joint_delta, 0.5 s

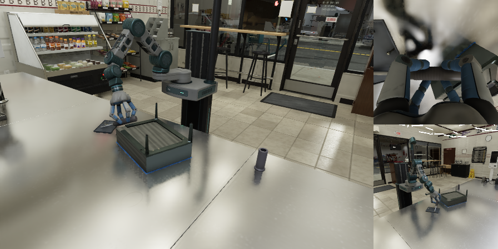R joints 19 -9 39 111 -30 24 -67, 612 41 823, 12 45 -89, 29 84 46, 44, tips 0 -33 155, 31 0 155, 0 31 154, -30 0 154. Torso joints 584. Base. Camera 1423 970 1358, -76 -50 -41, -57 82 5

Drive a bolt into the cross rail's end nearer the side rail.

R535499491604458331433485t501513495i469505483m506468482r524505488 B500500500
